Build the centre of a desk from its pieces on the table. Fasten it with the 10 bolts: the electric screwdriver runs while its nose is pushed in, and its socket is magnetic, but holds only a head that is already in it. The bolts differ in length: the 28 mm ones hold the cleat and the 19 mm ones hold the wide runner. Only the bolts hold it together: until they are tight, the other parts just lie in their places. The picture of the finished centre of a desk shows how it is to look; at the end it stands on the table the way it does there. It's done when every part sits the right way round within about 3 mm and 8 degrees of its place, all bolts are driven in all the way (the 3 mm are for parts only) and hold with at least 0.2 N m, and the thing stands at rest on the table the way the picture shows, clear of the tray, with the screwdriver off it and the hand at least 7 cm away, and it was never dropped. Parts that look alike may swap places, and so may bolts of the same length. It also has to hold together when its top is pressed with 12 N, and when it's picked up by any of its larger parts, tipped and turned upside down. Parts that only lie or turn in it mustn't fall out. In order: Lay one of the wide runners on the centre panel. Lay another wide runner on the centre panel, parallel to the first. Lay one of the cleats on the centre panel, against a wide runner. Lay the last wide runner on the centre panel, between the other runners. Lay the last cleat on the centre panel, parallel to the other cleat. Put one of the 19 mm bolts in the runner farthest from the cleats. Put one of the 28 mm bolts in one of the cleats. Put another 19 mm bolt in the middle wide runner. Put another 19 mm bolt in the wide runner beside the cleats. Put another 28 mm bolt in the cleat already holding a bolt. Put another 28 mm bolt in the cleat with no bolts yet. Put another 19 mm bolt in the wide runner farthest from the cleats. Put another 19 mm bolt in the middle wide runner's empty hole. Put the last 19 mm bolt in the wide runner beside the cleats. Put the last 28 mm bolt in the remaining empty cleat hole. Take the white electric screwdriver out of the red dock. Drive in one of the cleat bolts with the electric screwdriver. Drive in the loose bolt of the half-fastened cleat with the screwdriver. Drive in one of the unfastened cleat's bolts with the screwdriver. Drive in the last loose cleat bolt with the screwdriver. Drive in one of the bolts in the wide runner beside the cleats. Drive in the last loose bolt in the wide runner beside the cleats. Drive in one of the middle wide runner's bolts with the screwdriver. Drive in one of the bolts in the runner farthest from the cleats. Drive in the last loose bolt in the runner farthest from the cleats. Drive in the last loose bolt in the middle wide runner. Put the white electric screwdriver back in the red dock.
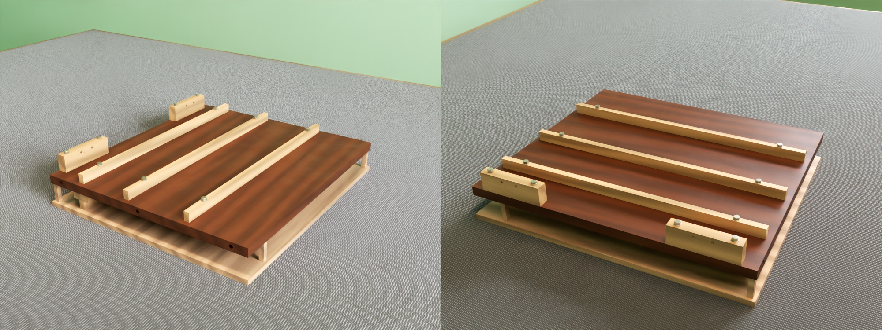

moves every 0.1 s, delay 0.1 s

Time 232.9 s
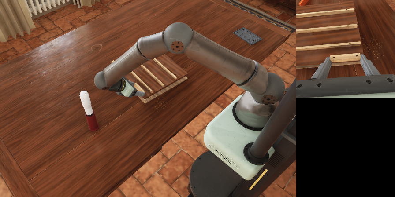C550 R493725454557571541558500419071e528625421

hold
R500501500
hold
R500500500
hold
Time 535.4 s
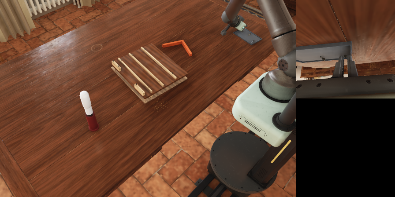C550 R656736588564565541446499584008e621621516

R501504498
hold
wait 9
R502501498
R502496497
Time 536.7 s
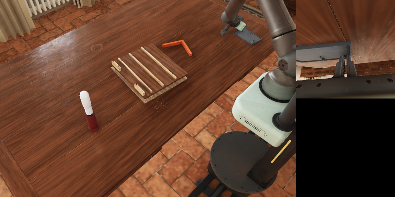C550 R656736588563565541446499584005e621620516

R502488497
R501481500
R501483500
R500489500
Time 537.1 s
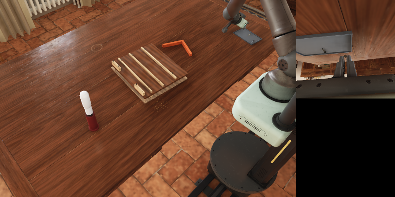C550 R657729587563566540446500584005e623615513

R499495501
R500498501
hold
hold
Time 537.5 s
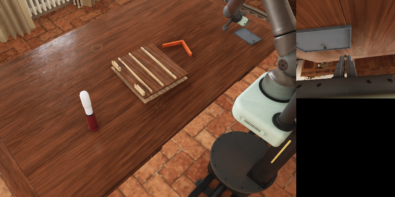C550 R657728588564566540446500584005e623615512

hold
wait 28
R497498497499500501500
R492494493498500502500
R485488487498500504500
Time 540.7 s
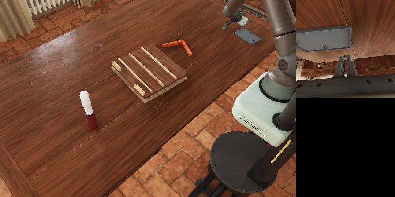C550 R656727587563567540446500584005e623614512

R478483481496500506500
R473480475495500507500e511474480
R468480472494500508500
R464482469493500509500
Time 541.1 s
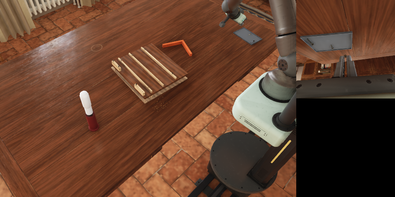C550 R645719578556575536446500584005e626605505

R463486468493500509500
R462491466492500510500
R461496464492500510500
R460498463492500510500
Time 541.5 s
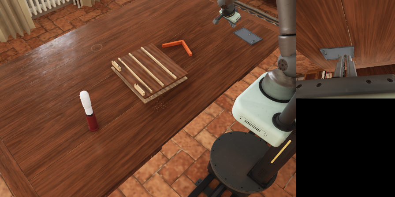C550 R626714561543586527445501584005e629594494

R459499463492500510500
R460499463492500511500
R461499464493500511500
R461499465493499511500
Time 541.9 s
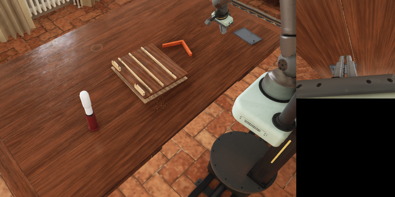C550 R610713547530594518445501583005e630591489

R461499465492499510500
R461499464492500510500
R459499463492500511500
R459497462492500511500
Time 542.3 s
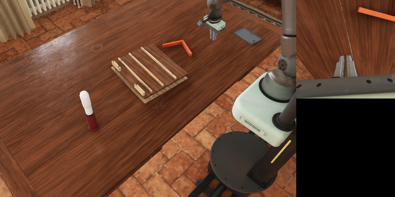C550 R590712529513599507444501583005e630588485

R460495463492500511500
R460495464493499511500e503500500
R460497465493499511500
R460499465492500510500
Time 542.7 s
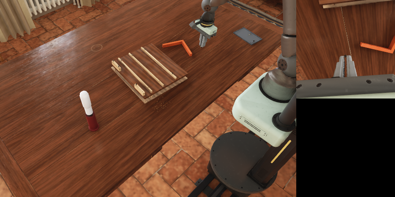C550 R574711515498600498443501582005e630587484

R458498463492500511500
R458497464493500511500
R460497465493500511500
R460497466492499511500
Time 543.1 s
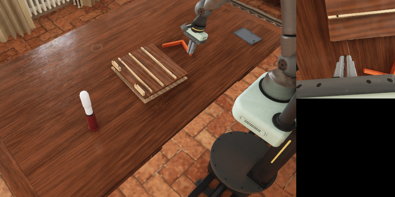C550 R556710499483598487443500582005e628589485

R460497467493499511500
R459498466493500511500
R458499464493500511500
R460502465493500510500
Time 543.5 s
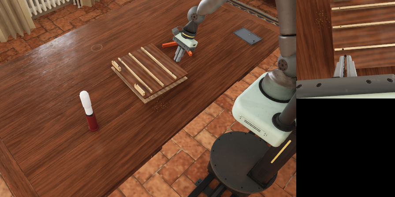C550 R538708484467592477442500581005e624593490

R463507469494500509500
R470511474495500508500
R479515480496500506500
R487517487497500504500
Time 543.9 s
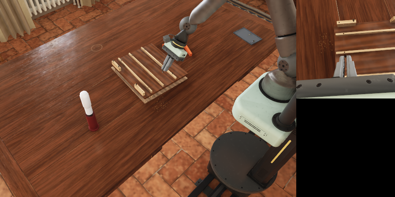C550 R522713470455584469442499581005e614602497

R494517493
R499515497500500501500
R500511499
R500507500
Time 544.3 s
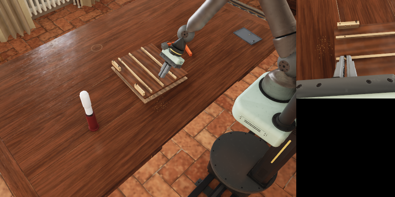C550 R520719468454583468442499581005e610607499

R500504500
hold
hold
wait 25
R500502500
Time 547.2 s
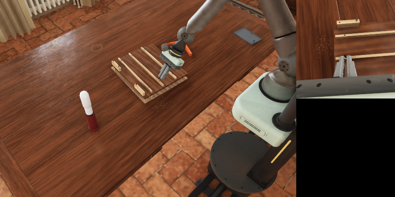C550 R520720468454583468442499581005e610607500

R500503501
R500503501
hold
hold
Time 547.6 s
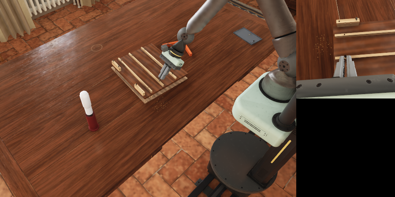C550 R520721469454583468442499581005e609608500

hold
hold
hold
hold
hold
hold
R499500500
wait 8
R500502501
R500504501
R500503501
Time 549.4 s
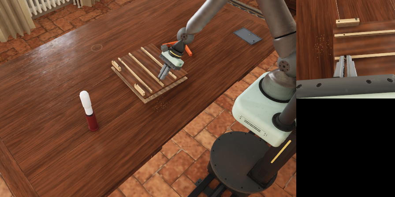C550 R520722469454583468442499581005e609609501

R500500500
hold
hold
hold
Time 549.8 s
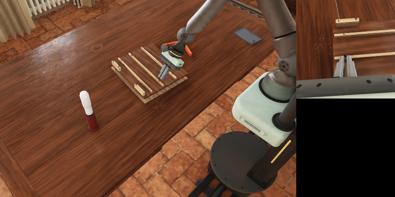C550 R520722469454583468442499581005e609609500

hold
hold
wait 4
R500499500
hold
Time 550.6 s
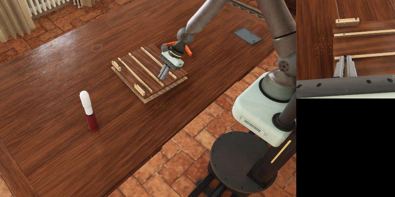C550 R520722469454583468442499581005e609609500

R500498500
R500498500
hold
hold
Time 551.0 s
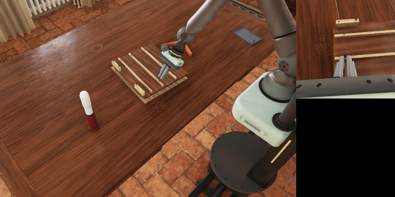C550 R520721469454583468442499581005e610608500

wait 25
R499502500
R499505500
R500505500
R500500500
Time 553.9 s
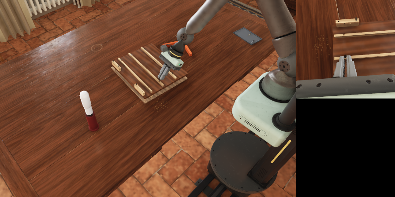C550 R519722469453583468442498581005e609609500

R500500500
hold
hold
hold
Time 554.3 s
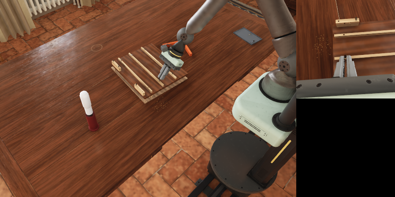C550 R520722469454583468442499581005e609609500

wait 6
R500499500
hold
R500498500
hold
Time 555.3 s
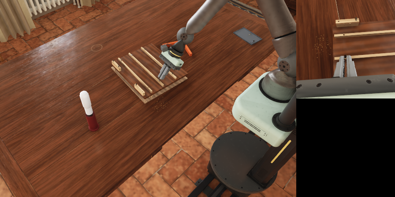C550 R520722469454583468442499581005e609608500

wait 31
R501500500
hold
hold
hold
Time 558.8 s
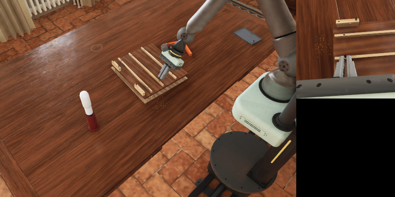C550 R520721469454583468442499581005e609608500

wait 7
R500502500
R500504500
R500504500
R499503501
hold
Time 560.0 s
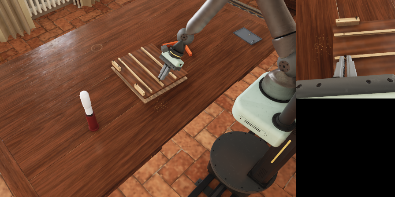C550 R520723469454583468442499581005e609609501

hold
R500501500
R500503500
R500505500
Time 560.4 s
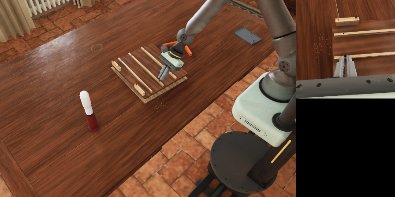C550 R520723469454583468442499581005e609609501

R500505500
R501504500
R501503500
hold
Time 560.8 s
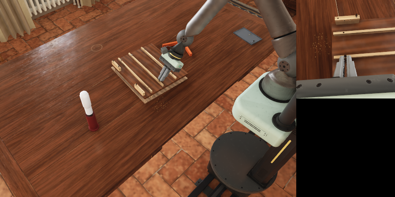C550 R520725469453583468442498581005e608611501

R500500500
hold
hold
hold
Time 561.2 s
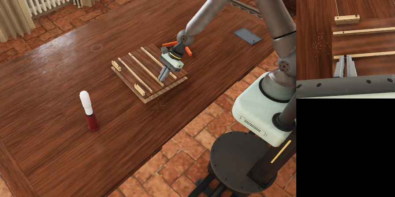C550 R520725469454583468442499581005e608611501

hold
hold
hold
hold
